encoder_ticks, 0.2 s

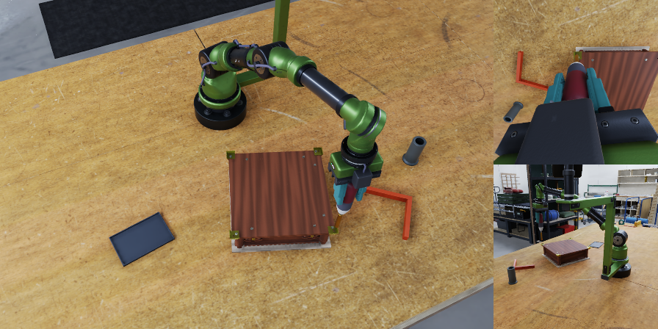R joints -11 49 -7 31 -34 116 -21, 569 77 268, 11 -2 -99, -19 -98 -1, 33. Camera 943 -341 1097, -53 24 -81, 41 91 1
1928,2601,1964,2399,1657,3365,1811,33

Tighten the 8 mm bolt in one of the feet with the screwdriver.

1925,2608,1963,2399,1658,3353,1820,23
